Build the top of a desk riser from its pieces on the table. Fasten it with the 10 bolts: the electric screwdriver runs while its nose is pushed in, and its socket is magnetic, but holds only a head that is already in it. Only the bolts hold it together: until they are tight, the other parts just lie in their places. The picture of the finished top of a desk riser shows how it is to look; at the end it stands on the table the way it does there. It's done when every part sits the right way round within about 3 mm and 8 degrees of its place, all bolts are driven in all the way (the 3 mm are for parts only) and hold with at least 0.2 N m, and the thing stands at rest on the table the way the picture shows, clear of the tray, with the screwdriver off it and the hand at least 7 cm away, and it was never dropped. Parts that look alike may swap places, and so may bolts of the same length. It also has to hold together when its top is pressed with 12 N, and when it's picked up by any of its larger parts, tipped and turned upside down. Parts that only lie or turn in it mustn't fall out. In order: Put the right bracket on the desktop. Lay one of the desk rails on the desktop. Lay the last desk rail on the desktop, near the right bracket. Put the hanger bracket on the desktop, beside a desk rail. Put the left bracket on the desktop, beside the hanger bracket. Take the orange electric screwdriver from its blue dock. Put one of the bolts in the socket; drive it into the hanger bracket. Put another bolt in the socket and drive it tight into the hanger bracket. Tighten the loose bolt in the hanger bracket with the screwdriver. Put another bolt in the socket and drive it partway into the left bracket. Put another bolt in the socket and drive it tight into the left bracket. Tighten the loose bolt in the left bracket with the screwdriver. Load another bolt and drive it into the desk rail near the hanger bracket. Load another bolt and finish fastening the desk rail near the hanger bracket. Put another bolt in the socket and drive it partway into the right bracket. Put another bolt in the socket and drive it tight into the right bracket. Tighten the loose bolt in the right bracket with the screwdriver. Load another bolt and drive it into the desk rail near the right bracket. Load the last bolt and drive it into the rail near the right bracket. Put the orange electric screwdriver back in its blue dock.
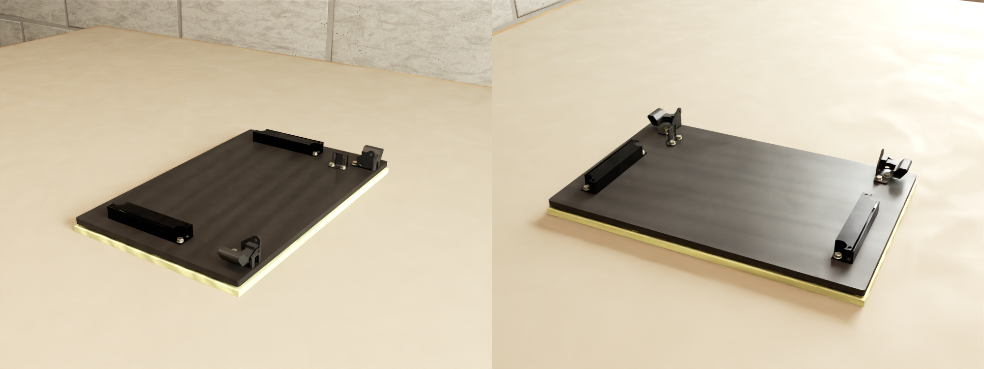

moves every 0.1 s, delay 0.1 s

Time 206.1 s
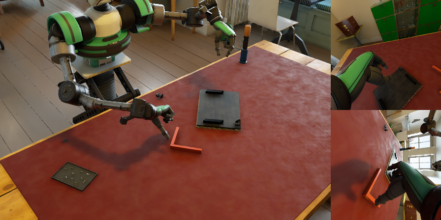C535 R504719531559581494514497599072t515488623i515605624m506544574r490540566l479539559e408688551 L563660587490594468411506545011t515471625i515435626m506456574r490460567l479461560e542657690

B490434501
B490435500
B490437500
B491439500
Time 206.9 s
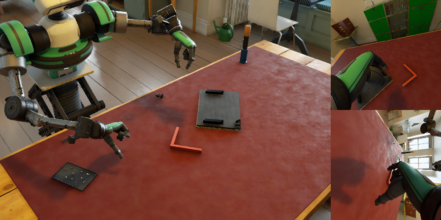C535 R461719503559580495514497599072t515488623i515605624m506544574r490540566l479539559e364688522 L519660559490594468411506545011t515471625i515435626m506456574r490460567l479461560e498657662

B494461500
B495467500
B496473500
B497479500
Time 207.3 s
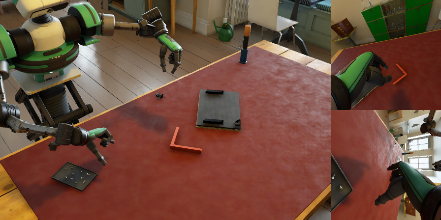C535 R448719494559580495514497599072t515488623i515605624m506544574r490540566l479539559e349688513 L506660550490594468411506545011t515471625i515435626m506456574r490460567l479461560e483657653

B498486500
B499493500
hold
hold
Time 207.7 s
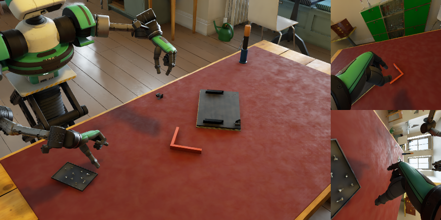C535 R443719491559580495514497599072t515488623i515605624m506544574r490540566l479539559e344688510 L502660547490594468411506545011t515471625i515435626m506456574r490460567l479461560e478657649

hold
hold
hold
hold
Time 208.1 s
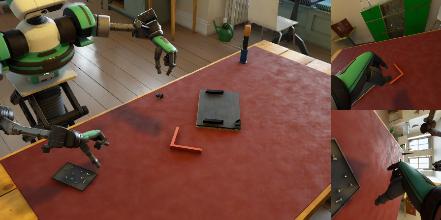C535 R443719492559581495514497599072t515488623i515605624m506544574r490540566l479539559e344688509 L502660548490594468411506545011t515471625i515435626m506456574r490460567l479461560e478657649

hold
hold
hold
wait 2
Rt500506502i500494502
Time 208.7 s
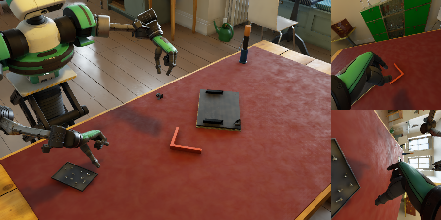C535 R444719492559581495514497599072t515488623i515605624m506544574r490540566l479539559e344688510 L502660548490594468411506545011t515471625i515435626m506456574r490460567l479461560e478657649

R495500504500501501500t500512502i500487502
R489501509501502503500t500515500i499483497
R480503517502504506500t500511499i500488495
R473504523503506509500t500508495i500490488
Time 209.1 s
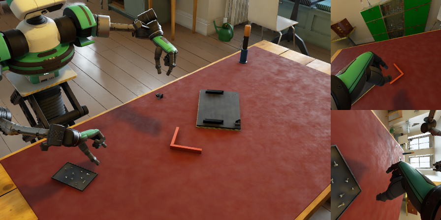C535 R441719494556582494516496599050t515501625i515589624m506544574r490540566l479539559e342689510 L502660548490594468411506545011t515471625i515435626m506456574r490460567l479461560e478657649

R468506528504507511500t500509489i501489485
R466507530505508511500t501511484i501489488
R465508531505508512500t501509486i501490494
R464508531505508512500t501511492i500497499
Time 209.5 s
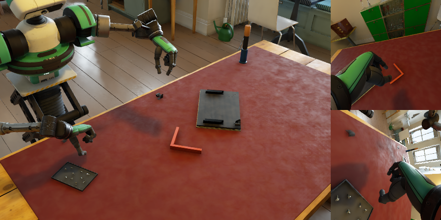C535 R427722506543590493527495596030t516514611i516575608m506544574r490540566l479539559e328694511 L502660548490594468411506545011t515471625i515435626m506456574r490460567l479461560e478657649

R464507531505507512500t500508498i500498500
R464507531505507512500t500501499i501496499r500500499l500500499
R464506531505508513500t500501500i501494499m500500497r500500497l500500498
R464506531504508513500t500502499i501493498l500500497
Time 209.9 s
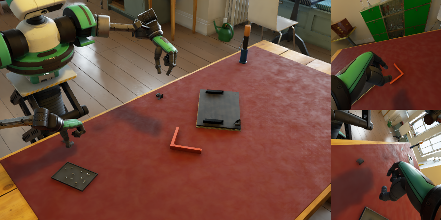C535 R411725519526596495539494592021t516521606i517570607m506544574r490540565l479539559e315697513 L502660548490594468411506545011t515471625i515435626m506456574r490460567l479461560e478657649

R466506529504507512500t500504499i500494499m500500497r500500497l501500497
R469506526504507510500t500505499i500496499m500500497r500500497
R476505520504505508500t501501501i499505502m500500502r500500502l500500502
R484503514503503506500i499506502m500500502r500500502l500500502
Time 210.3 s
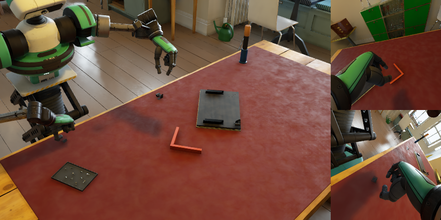C535 R397728530510599498549497587013t516526605i518564606m506544570r490540562l480539556e303696515 L502660548490594468411506545011t515471625i515435626m506456574r490460567l479461560e478657649

R492502508
Rt500499500m500500503r500500502l500500502
hold
hold
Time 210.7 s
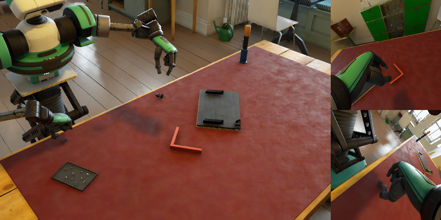C535 R393729533506600500551497586017t517525606i517570608m506544573r490540565l479539559e300695516 L502660548490594468411506545011t515471625i515435626m506456574r490460567l479461560e478657649

hold
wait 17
R500504500500501500500
R500511500500502500500
R499517501
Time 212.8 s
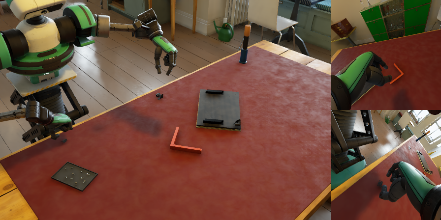C535 R394730533506600500551497586017t517524606i517570608m506544575r490540566l479539559e300695516 L502660548490594468411506545011t515471625i515435626m506456574r490460567l479461560e478657649

R500520501500501500500
R500518500
R500513500
R500507500
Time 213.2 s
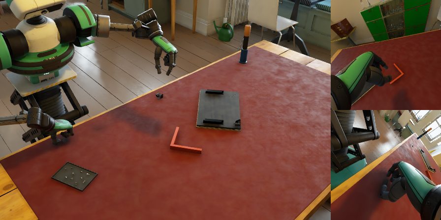C535 R393738533506600500553497585017t517524606i517570608m506544575r490540566l479539559e299697518 L502660548490594468411506545011t515471625i515435626m506456574r490460567l479461560e478657649

hold
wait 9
Rt500502500i500498500
Rt501505500i501495500
hold
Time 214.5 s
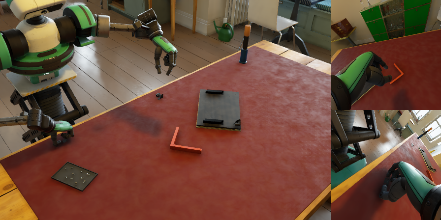C535 R393739533506600500553497585016t517525606i517569608m506544575r490540566l479539559e299697518 L502660548490594468411506545011t515471625i515435626m506456574r490460567l479461560e478657649

Ri500495500
Ri500495500
hold
Rt499502500
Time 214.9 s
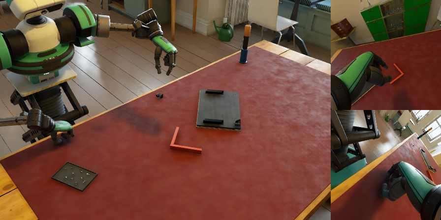C535 R393739533506600500553497585009t518529606i518563608m506544575r490540566l479539559e299697518 L502660548490594468411506545011t515471625i515435626m506456574r490460567l479461560e478657649

Rt499503500
Rt499500499i500498499m500500499
Rt500500499m500500497r500500498l500500498
R500499500500500501500t501501499i501496499r500500497
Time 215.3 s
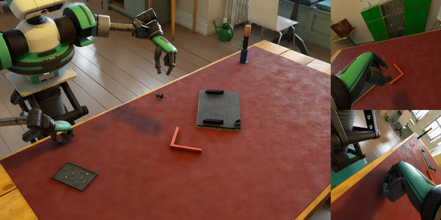C535 R393739533506600500553497585007t517530606i518561608m506544574r490540566l479539559e299697518 L502660548490594468411506545011t515471625i515435626m506456574r490460567l479461560e478657649

R501497500502501504500m500500497l500500497
R501495500504501506500m500500497r500501498
R502495500505501508500m500500497r500501498l500501498
R502496499506501510500
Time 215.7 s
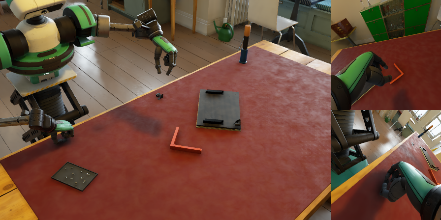C535 R393738533500600503554497584007t518530606i518561608m506544570r490541562l479539556e301697518 L502660548490594468411506545011t515471625i515435626m506456574r490460567l479461560e478657649

R502497499507500510500
R501497499507500510500
R502498499506500510500t499502499
R502499499506500510500
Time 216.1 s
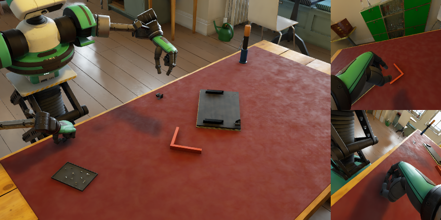C535 R394736533486598513554497584007t518530606i518560608m506544569r490541561l479540555e308698516 L502660548490594468411506545011t515471625i515435626m506456574r490460567l479461560e478657649

R502499499506500510500
R502499499506500510500
R502499499506500510500
R502499499506500509500
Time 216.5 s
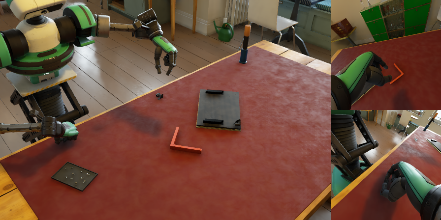C535 R394736533472593521555497584006t518531606i518561608m506544569r490541561l479540555e315699515 L502660548490594468411506545011t515471625i515435626m506456574r490460567l479461560e478657649

R502499498506500509500
R501500499506500510500
R502500499506500510500
R502500499506500510500e515495495
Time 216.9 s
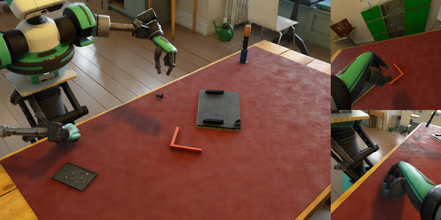C535 R394736533459586529555498584006t518531606i518561608m506544569r490541561l479540555e322699515 L502660548490594468411506545011t515471625i515435626m506456574r490460567l479461560e478657649

R502499499506500509500e514491492
R501500499506500509500
R501500499506500509500e513495497
R501500500505500508500
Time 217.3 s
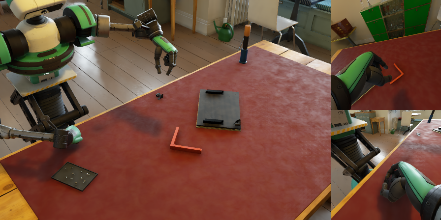C535 R394735533448577537555498583006t518531606i518561608m506544569r490541561l479540555e328697513 L502660548490594468411506545011t515471625i515435626m506456574r490460567l479461560e478657649

R502499499503500505500t500501500i500499500e509495496
R502500498t500499500i500501500
R503500498t500498500e504494495
R503501498i500501500
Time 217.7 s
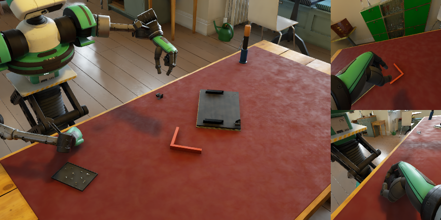C535 R395735532443572540555498583007t518531606i518561608m506544569r490541561l479540555e332695512 L502660548490594468411506545011t515471625i515435626m506456574r490460567l479461560e478658649

Rt500501500i500501500
Rt500501500
hold
hold
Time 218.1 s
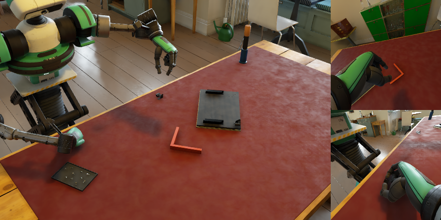C535 R396735532443572540555498583007t518531606i518562608m506544569r490541561l479540555e333694511 L502660548490594468411506545011t515471625i515435626m506456574r490460567l479461560e478658649

Ri500501500m500500501r500500501
Rm500500503r500500502l500500502
Rm500500504r500499503l500499502
Rm500500504r500499503l500499503
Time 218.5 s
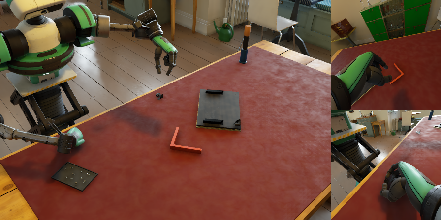C535 R396735532443572540555498583008t518531606i518563608m506544571r490541563l479540556e333694511 L502660548490594468411506545011t515471625i515435626m506456574r490460567l479461560e478658649

Rr500500502l500500502
Rr500500502l500500502
Ri499500499m500500501
hold
hold
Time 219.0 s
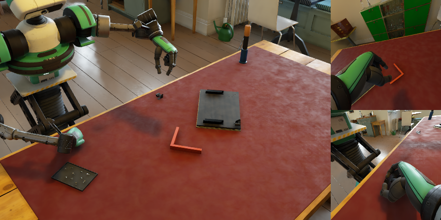C535 R396735532443572540555498583008t518531606i518563608m506544574r490540566l479539559e333694511 L502660548490594468411506545011t515471625i515435626m506456574r490460567l479461560e478658649

hold
hold
hold
hold
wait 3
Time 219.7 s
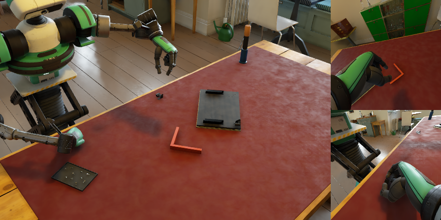C535 R396735532443572540555498583008t518531606i518563608m506544574r490540566l479539559e333694511 L502660548490594468411506545011t515471625i515435626m506456574r490460567l479461560e478658649

hold
Rt500499500i500501500
R501500500499502499500
R501500499498505497500
R501501498497506496500
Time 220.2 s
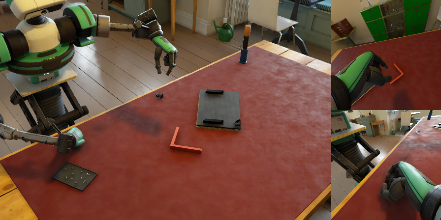C535 R396735532445573540557498582009t518530606i518564608m506544574r490540566l479539560e332694511 L502660548490594468411506545011t515471625i515435626m506456574r490460567l479461560e478658649

R501501497497507495500e486497497
R501500498497507496500
R501500498497506496500
R501501498496503495500
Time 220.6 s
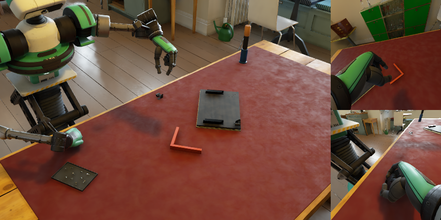C535 R397736531453578542564498576009t518530606i518564608m506544574r490540566l479539560e327693510 L502660548490594468411506545011t515471625i515435626m506456574r490460567l479461560e478657650

R501502498495501493500
R502502499493500492500
R501501499493500491500
R501501499493500492500
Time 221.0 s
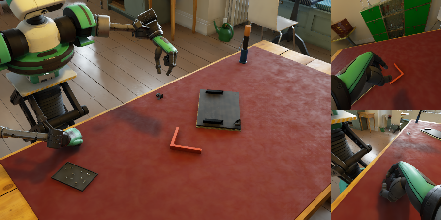C535 R398737530462585535565498576009t518530606i518564608m506544574r490540566l479539560e323693510 L502660548490594468411506545011t515471625i515435626m506456574r490460567l479461560e478657650

R501501499494500493500t499498500i499502500
R501501500496500495500t499494501i499505500
R500500500
Rt500497500
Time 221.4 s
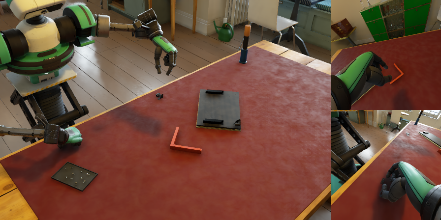C535 R399738530470591529565497576015t517526607i517568608m506544574r490540566l479539560e319693510 L502660548490594468411506545011t515471625i515435626m506456574r490460567l479461560e478657650

R499499500
R500494500499500499500
R500488501498499498500
R499486501495498494500
